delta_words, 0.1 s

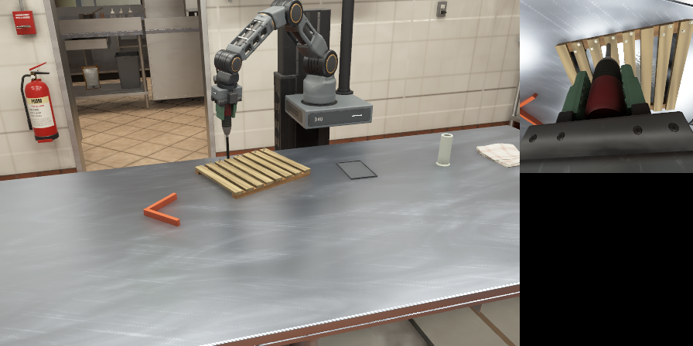R -130 440 1558, -10 99 12, 82 1 58, 35. Base. Camera 638, -1 40 92, 100 2 0

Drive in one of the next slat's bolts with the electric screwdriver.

R down 5 tipaway 0 close 9 B500500500
